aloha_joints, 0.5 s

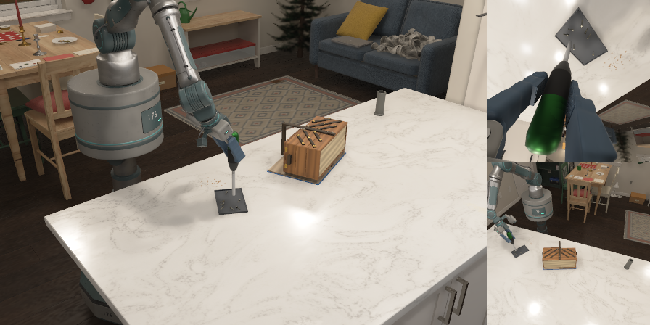R joints 35 51 92 42 47 -127, 581 -241 954, 24 42 -87, -86 51 0, 36. Torso joints 305. Base. Camera 1124 -1556 1674, -31 83 -47, 94 35 -1
[0.614, 0.896, 1.614, 0.726, 0.814, -2.208, 0.40, 0.305, 0.000, 0.000, 0.000]

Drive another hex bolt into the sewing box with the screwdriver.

[0.621, 0.938, 1.602, 0.740, 0.788, -2.239, 0.00, 0.305, 0.000, 0.000, -0.001]
